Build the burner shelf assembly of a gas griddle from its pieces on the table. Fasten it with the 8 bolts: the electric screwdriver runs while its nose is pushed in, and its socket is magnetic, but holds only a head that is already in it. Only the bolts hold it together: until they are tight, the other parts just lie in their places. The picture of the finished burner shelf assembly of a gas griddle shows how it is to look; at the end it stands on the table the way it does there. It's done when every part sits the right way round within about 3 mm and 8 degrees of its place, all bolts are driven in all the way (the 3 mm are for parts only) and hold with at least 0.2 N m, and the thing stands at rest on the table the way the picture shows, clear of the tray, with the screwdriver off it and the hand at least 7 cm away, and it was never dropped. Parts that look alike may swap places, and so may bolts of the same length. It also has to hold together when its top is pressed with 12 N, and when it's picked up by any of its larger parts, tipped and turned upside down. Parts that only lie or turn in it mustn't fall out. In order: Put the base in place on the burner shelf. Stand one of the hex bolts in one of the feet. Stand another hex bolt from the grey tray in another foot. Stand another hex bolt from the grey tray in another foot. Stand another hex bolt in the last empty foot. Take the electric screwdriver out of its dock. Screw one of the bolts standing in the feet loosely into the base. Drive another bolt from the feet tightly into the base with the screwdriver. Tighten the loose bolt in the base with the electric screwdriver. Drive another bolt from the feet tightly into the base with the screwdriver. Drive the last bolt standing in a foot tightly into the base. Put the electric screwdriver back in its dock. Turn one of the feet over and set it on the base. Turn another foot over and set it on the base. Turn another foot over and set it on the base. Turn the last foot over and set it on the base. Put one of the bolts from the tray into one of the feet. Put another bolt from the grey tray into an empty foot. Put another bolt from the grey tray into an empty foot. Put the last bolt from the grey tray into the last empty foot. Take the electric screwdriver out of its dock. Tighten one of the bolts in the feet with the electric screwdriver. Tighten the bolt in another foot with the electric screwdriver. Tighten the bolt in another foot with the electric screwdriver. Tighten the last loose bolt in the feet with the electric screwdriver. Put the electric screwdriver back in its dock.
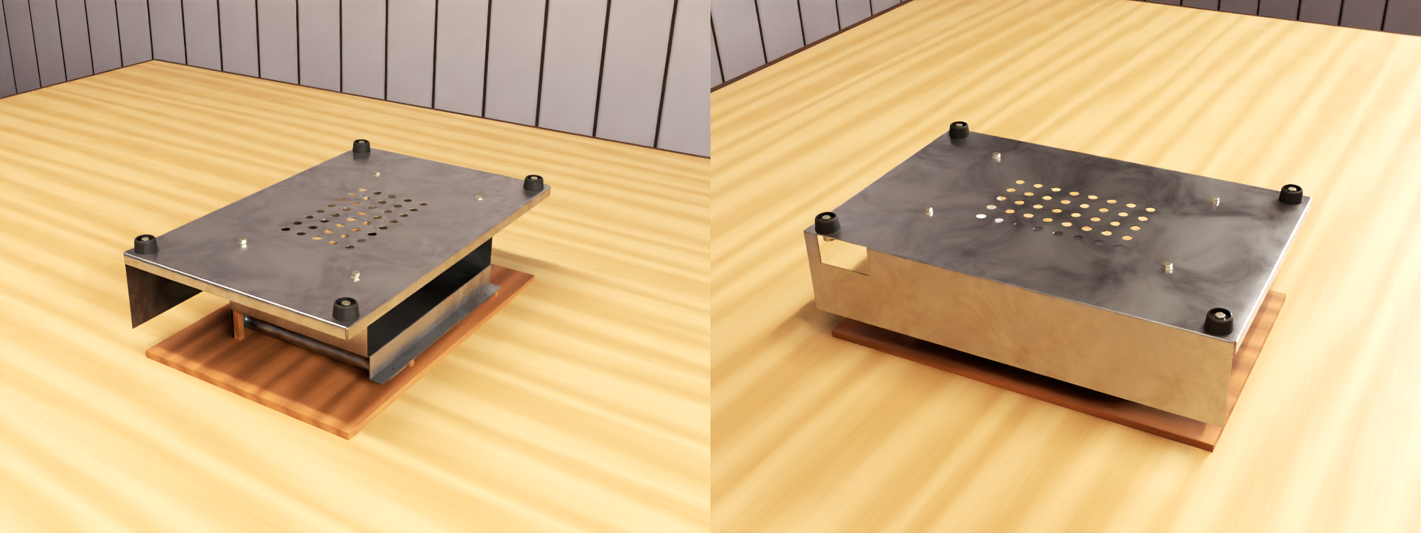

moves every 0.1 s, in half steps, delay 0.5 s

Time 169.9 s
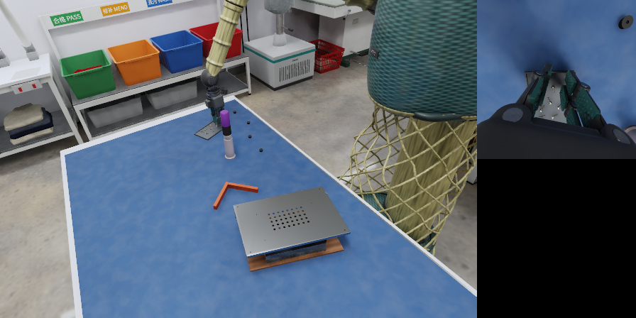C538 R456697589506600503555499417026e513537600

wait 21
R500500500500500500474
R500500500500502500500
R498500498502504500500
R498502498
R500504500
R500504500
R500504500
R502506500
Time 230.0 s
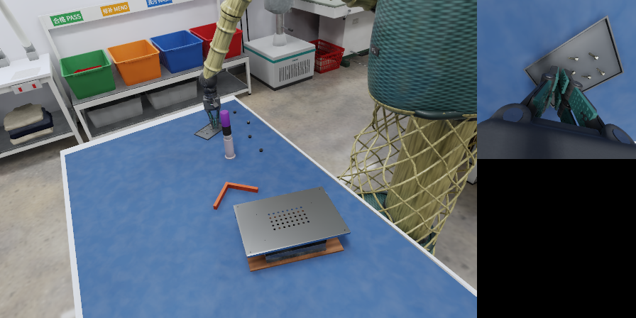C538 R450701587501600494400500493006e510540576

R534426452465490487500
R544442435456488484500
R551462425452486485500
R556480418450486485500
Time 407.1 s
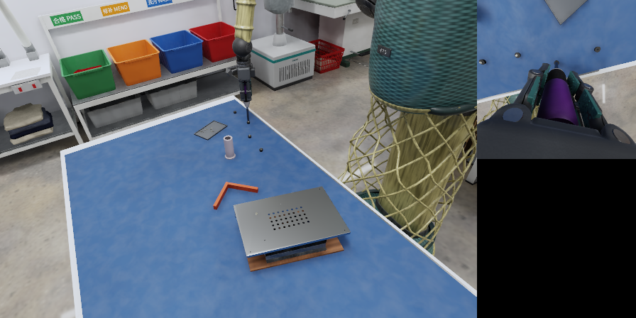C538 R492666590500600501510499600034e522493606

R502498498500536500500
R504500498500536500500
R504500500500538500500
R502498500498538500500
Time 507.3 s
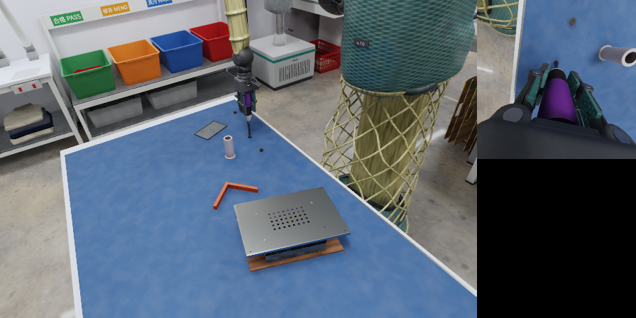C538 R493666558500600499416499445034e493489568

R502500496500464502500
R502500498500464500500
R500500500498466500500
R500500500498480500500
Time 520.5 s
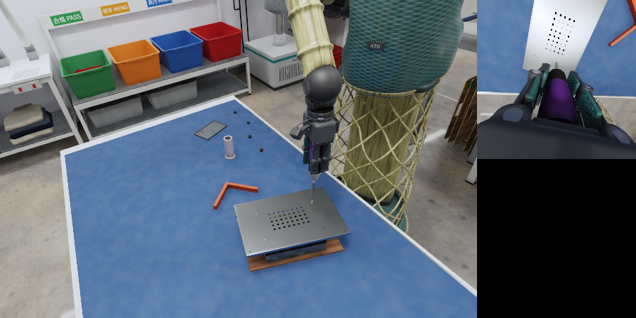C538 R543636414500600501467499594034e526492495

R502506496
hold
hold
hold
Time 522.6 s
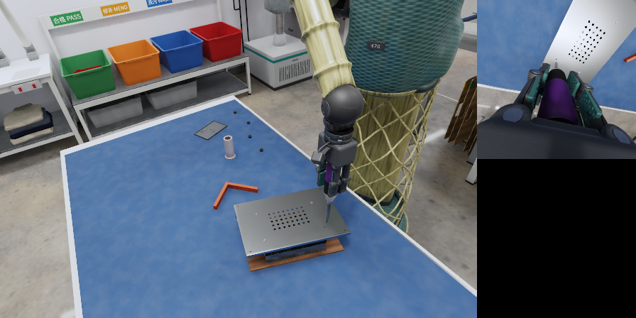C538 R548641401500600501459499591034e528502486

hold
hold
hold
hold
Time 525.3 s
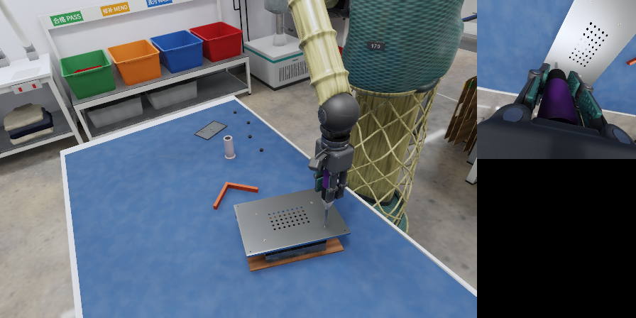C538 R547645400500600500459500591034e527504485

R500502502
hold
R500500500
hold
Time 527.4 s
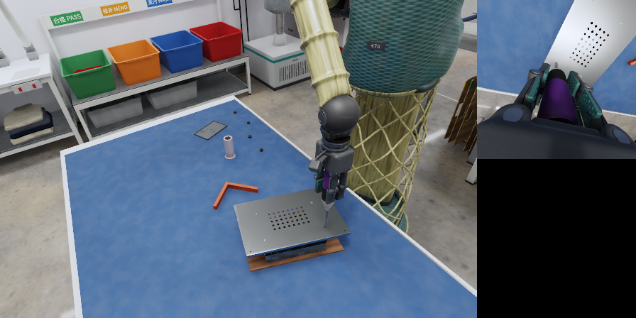C538 R547646400500600500459500591034e529504484

R500500496
R504500496
R506500497
R506498499
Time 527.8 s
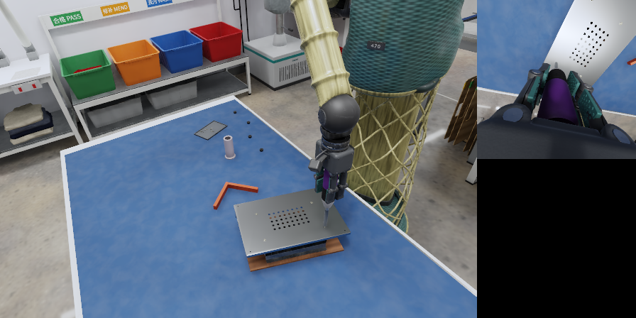C538 R547646401500600500459500591034e529503484

R504498504
R501500506
R498500504
R498500502
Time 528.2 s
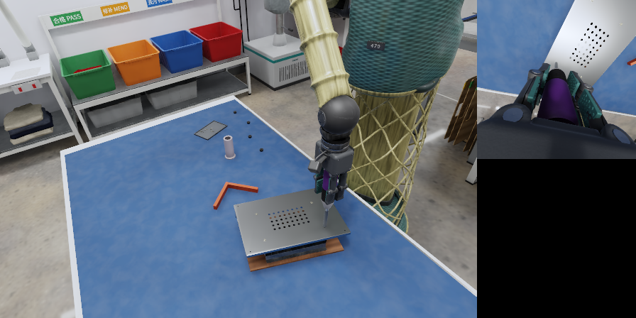C538 R547646400500600501459499591034e529504484

R498500500
hold
hold
hold
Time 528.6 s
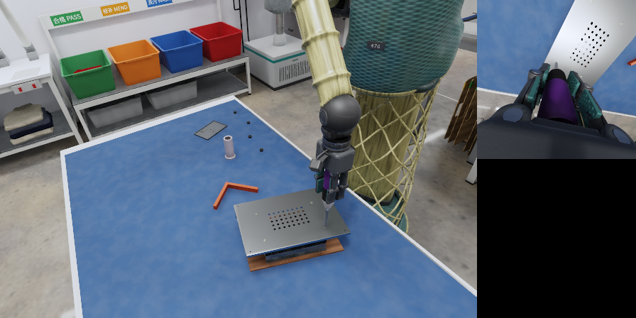C538 R547646400500600499459501591034e530503484

R502500500
hold
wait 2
R500500500
hold
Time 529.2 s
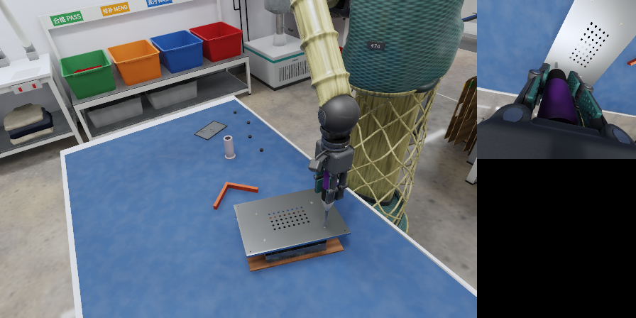C538 R547646400500600500459500591034e529503484

hold
R502502500
R502504500
R502506500
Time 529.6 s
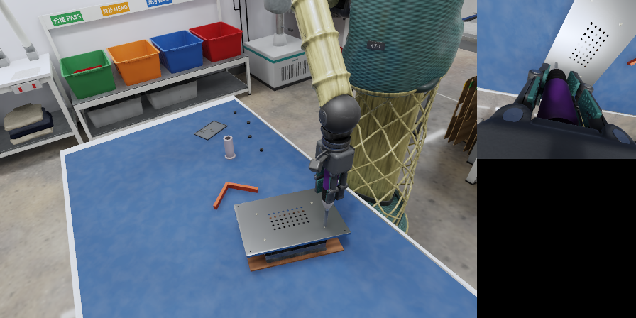C538 R547646400499600500459500591034e530503484

hold
R500506500
hold
hold
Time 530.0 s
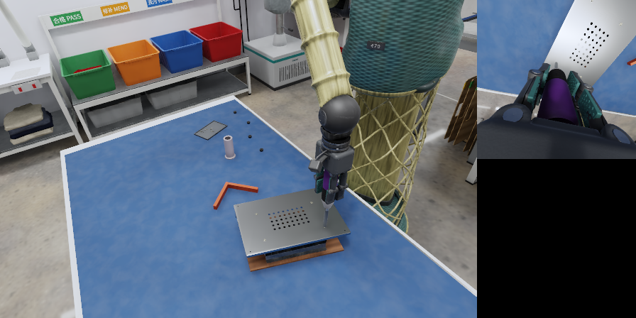C538 R547646400499600500459500591034e530504484

R502506500
R502508500
hold
hold
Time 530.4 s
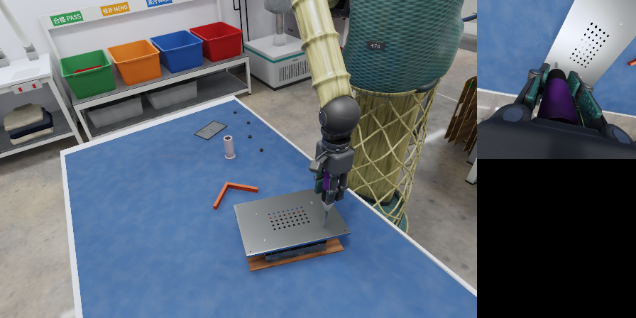C538 R547646400499600500459500591034e530504484

hold
hold
R502508500
hold
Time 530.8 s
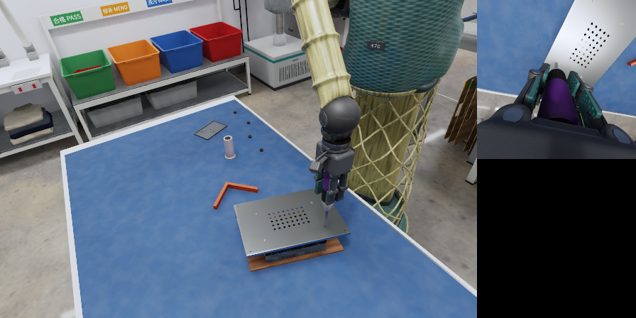C538 R547647400499600500459500591034e530504483

hold
hold
R500508502
hold
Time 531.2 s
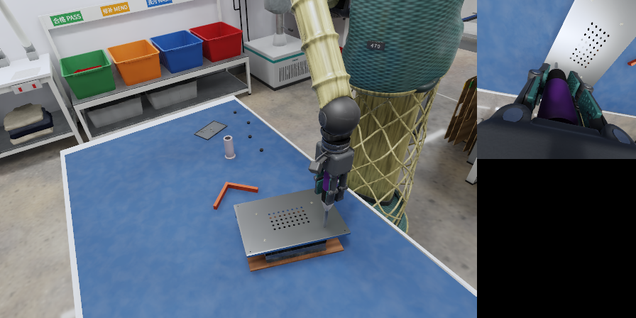C538 R547647400499600500459500591034e530504484

hold
hold
hold
R502508500
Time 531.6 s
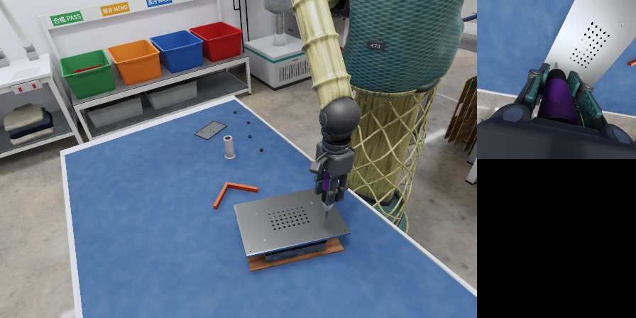C538 R547647400499600500459500591034e530504483

hold
hold
hold
R500508502
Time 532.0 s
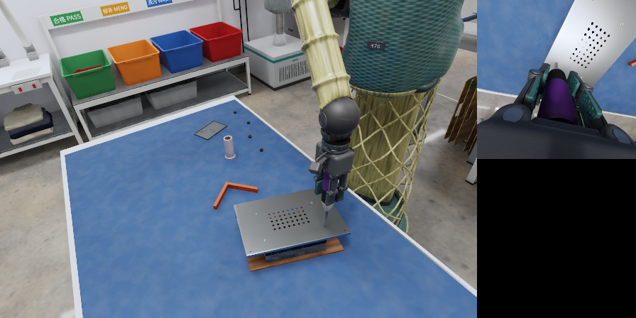C538 R547647400499600500459500591034e530504483

hold
hold
R502508500
hold
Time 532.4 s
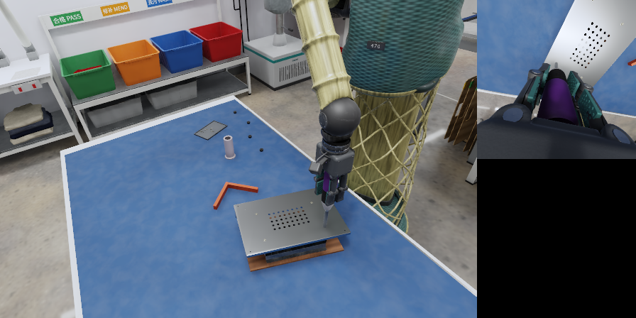C538 R547647400499600500459500591034e530504483

hold
hold
R500508500
R500508500
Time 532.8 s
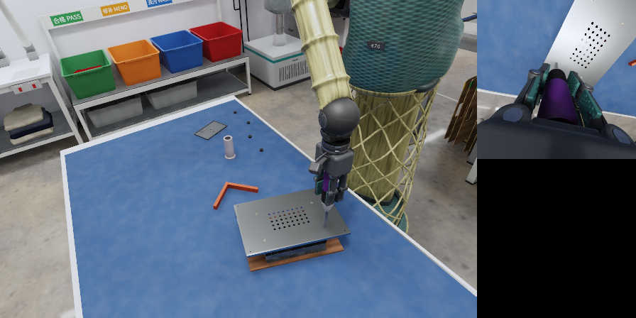C538 R547648400499600500459500591034e530505483

hold
hold
R502508502
hold
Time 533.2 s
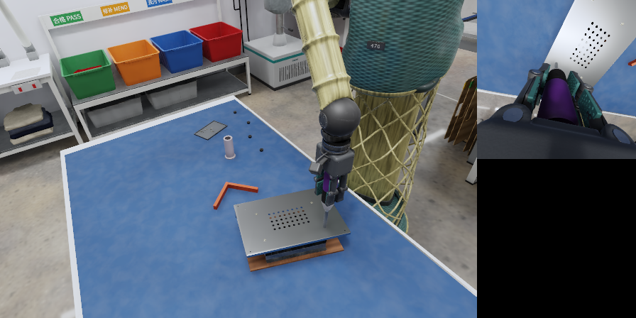C538 R547648400499600500459500591034e530505483

hold
R500508500
R500508500
hold
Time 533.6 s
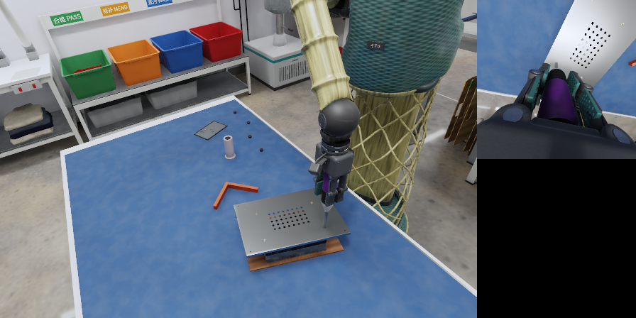C538 R547648400499600500459500591034e530505483

hold
hold
hold
hold
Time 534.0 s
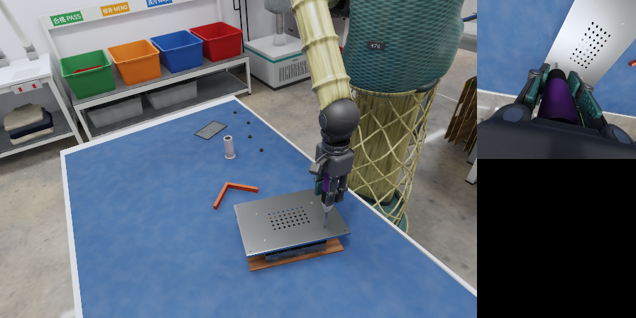C538 R547648400499600500459500591034e530505483

hold
Re510502495
hold
hold
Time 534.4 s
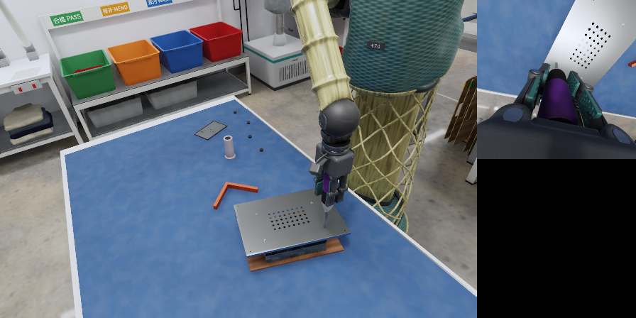C538 R547648400499600500459500591034e530505483

hold
hold
hold
hold
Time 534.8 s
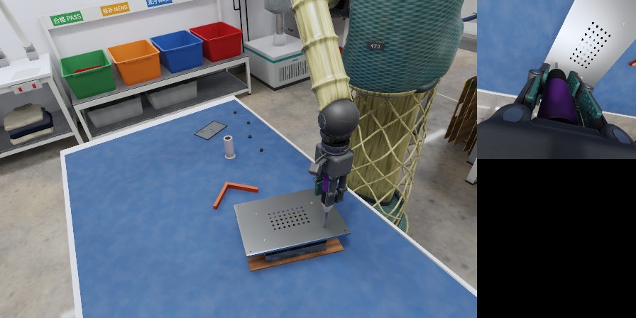C538 R547648400500600500459500591034e531505483

hold
hold
hold
hold
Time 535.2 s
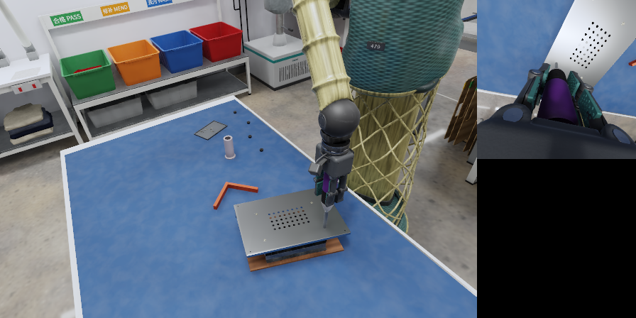C538 R547648400499600500459500591034e531505483

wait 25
R502502500
R502498500
R500498500
R500498502
R502498502
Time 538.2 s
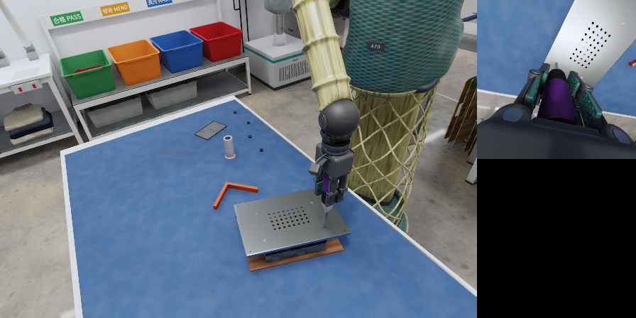C538 R547648400499600500459500591034e531505483

R502498500
R502496500
hold
R500494502
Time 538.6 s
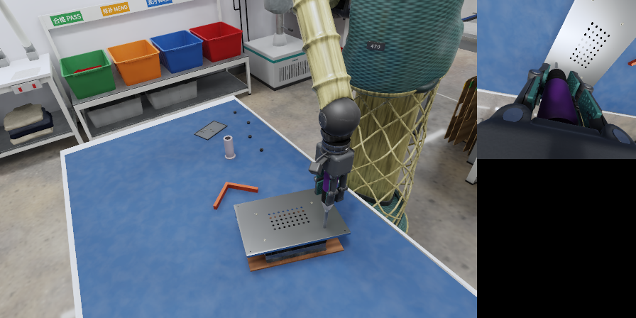C538 R547647400499600500459500591034e531504483

R500490502
R500488500
R502486500
R502486500
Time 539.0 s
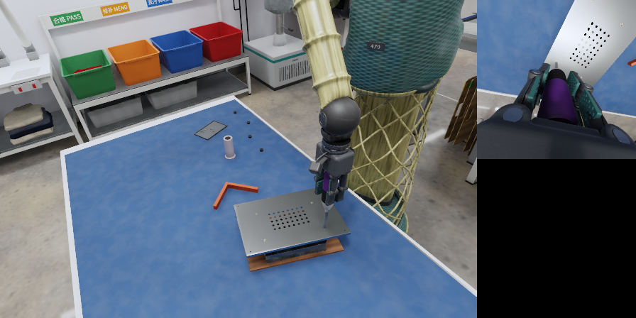C538 R547647400499600500459500591034e532504483

R498482504
R489474515
R479472534
R463478558500498500500
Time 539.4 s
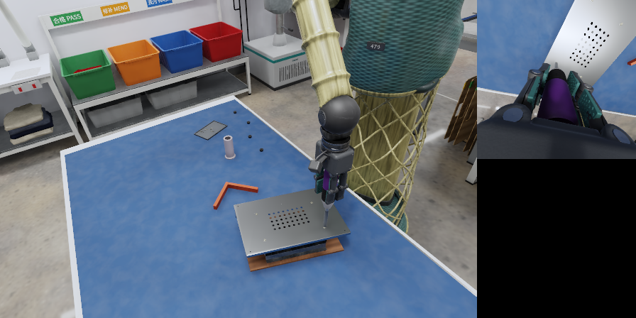C538 R547646400500600500459500591034e531503484

R451486577500496500500
R446492588502492500500
R445492590502490500500
R445492590502488500500
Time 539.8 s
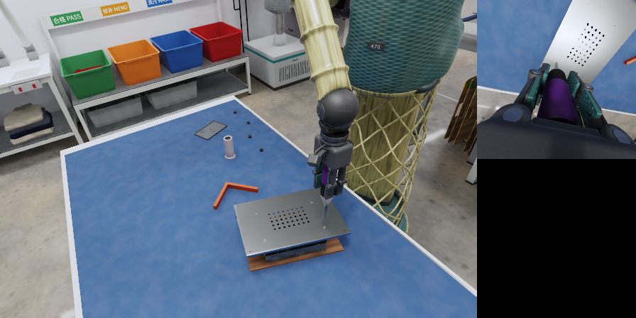C538 R545642402500600500459500591034e530500486

R446492590502488500500
R445494592502486500500
R443492590500486500500
R443492590500486500500
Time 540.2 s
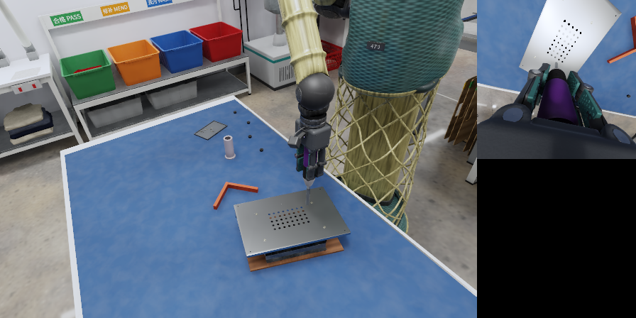C538 R535639419500600500455500589034e523493497

R445492590502486500500
R445492590502486502500
R445492590502488502500
R445492590502488500500
